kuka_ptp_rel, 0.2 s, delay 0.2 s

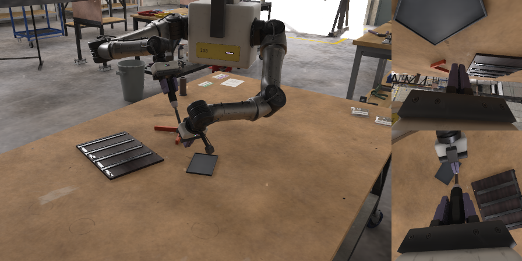R joints 75 40 -75 123 66 -72 33, 481 -63 260, 37 43 -82, 76 -64 0, 27. L joints 56 13 -53 65 82 -97 93, 564 36 97, -36 -42 -84, 77 -64 -1, 2. Torso joints 318. Base. Camera 1666 468 705, -85 -31 -43, -35 94 2

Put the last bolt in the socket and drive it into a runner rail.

R: PTP_REL {A1 -0.02, A2 -0.02, A3 -0.01, A4 0.04, A5 -0.03, A6 -0.01, A7 0.06}
R: GRIP(0.2)
L: PTP_REL {A1 -0.59, A2 -0.88, A3 2.22, A4 -2.72, A5 3.70, A6 -1.24, A7 -1.58}
L: GRIP(0.0)
